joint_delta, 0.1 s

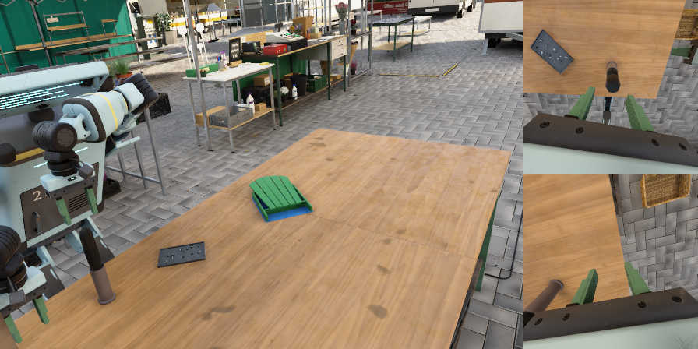R joints 139 55 -121 102 -81 74 42, 511 -329 882, 0 0 -100, 1 -100 0, 49. L joints 148 -7 -101 78 -59 83 70, 434 -116 1034, -1 0 -100, -17 -98 0, 56. Torso joints 382. Base. Camera 1330 -506 1484, -56 72 -41, 81 58 -9

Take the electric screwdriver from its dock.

L489500492510490486504500
